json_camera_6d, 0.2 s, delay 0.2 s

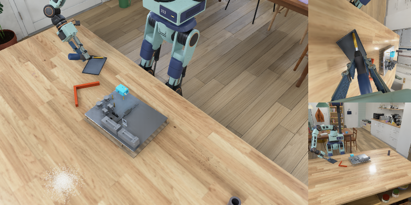R -381 -252 1468, 54 81 22, 64 -24 -73, 29. Base. Camera 1765, 0 -66 -75
{"arm": {"position": [-0.381, -0.252, 1.468], "rotation": [0.538, -0.536, 0.651, 0.644, -0.237, -0.728], "gripper": 0.029}, "base": [0.000, 0.000, 0.000]}

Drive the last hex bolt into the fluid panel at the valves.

{"arm": {"position": [-0.387, -0.261, 1.475], "rotation": [0.625, -0.489, 0.608, 0.608, -0.183, -0.772], "gripper": 0.000}, "base": [0.000, 0.000, 0.000]}
